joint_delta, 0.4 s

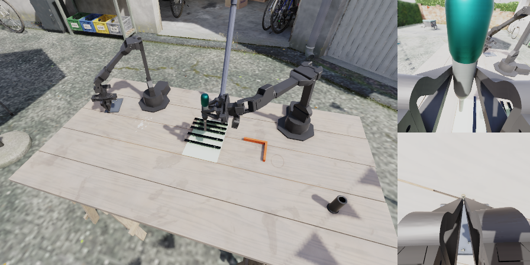R joints -54 0 128 6 52 101, 248 -700 801, 7 4 -100, 36 -93 -1, 2. L joints 40 13 82 73 43 99, 411 2 1091, 12 -96 -26, -99 -13 0, 29. Camera 1066 196 1683, -64 -22 -73, -29 96 -3

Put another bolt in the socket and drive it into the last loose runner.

R609521472616485444498 L500500500500500500490
